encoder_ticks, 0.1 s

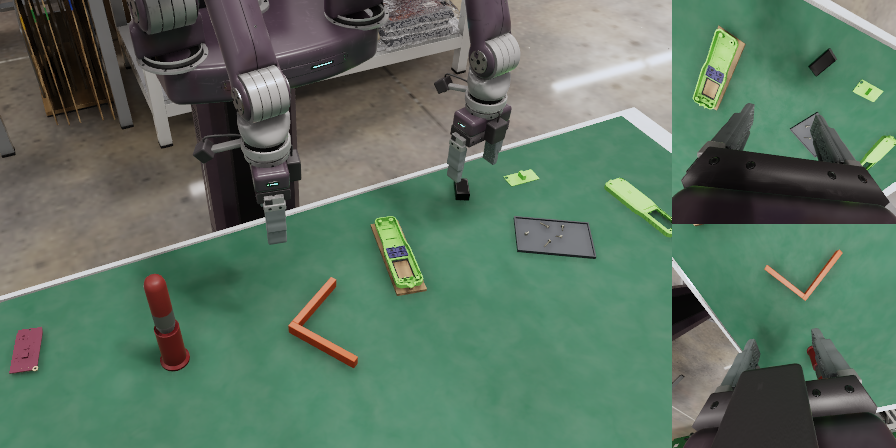R joints -4 25 22 97 1 37 -73, 457 -156 977, -1 1 -100, 97 -23 -1, 76. L joints 9 25 31 98 0 25 0, 423 249 918, 0 0 -100, -17 99 0, 80. Torso joints 745. Base. Camera 1167 -399 1682, -64 32 -69, 44 90 1
1998,2330,2293,3149,2055,2466,1214,76,2154,2337,2398,3168,2046,2338,2052,80,745,0,0,2048

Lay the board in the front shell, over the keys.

2074,2312,2281,3150,2043,2499,1149,76,2154,2336,2398,3168,2045,2338,2053,80,745,0,0,2048
